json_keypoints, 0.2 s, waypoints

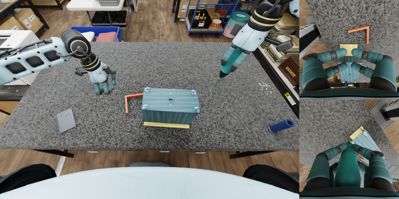R 454 -285 1158, 2 0 -100, -71 71 -1, 9, tips 21 -12 129, 19 13 129, -19 7 128, -19 -9 128. L 451 174 1022, -1 -21 -98, 100 -7 0, 7, tips 19 12 109, 19 -12 109, -19 -11 110, -19 12 109. Base. Head 0 58. Camera 123 0 1454, 53 0 -85, 0 -100 0
{"right": {"points": [451.8, -284.8, 1278.3, 463.9, -294.9, 1158.4, 443.6, -274.7, 1158.1], "thumb": [20.9, -12.0, 128.6], "index": [18.6, 12.8, 128.9], "middle": [-18.6, 7.3, 127.9], "ring": [-18.6, -9.2, 128.5]}, "left": {"points": [452.2, 198.9, 1139.1, 464.4, 172.9, 1021.8, 436.9, 174.7, 1021.7], "thumb": [18.6, 11.8, 109.5], "index": [18.6, -11.9, 109.2], "middle": [-18.6, -11.4, 109.6], "ring": [-18.6, 11.8, 109.2]}, "base": [0.0, 0.0, 0.000], "head": [0.001, 1.013]}

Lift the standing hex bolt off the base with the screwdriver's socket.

{"right": {"points": [451.6, -282.0, 1280.0, 460.6, -289.3, 1160.1, 446.5, -275.2, 1159.9], "thumb": [18.9, 9.7, 116.9], "index": [18.6, -20.9, 106.9], "middle": [-18.6, -20.6, 107.3], "ring": [-18.6, 20.6, 107.6]}, "left": {"points": [452.0, 201.3, 1138.7, 464.1, 175.1, 1021.4, 436.7, 176.9, 1021.4], "thumb": [18.6, 11.0, 109.4], "index": [18.6, -11.1, 109.8], "middle": [-18.6, -10.7, 109.5], "ring": [-18.6, 11.5, 109.1]}, "base": [-0.1, 20.8, 0.001]}
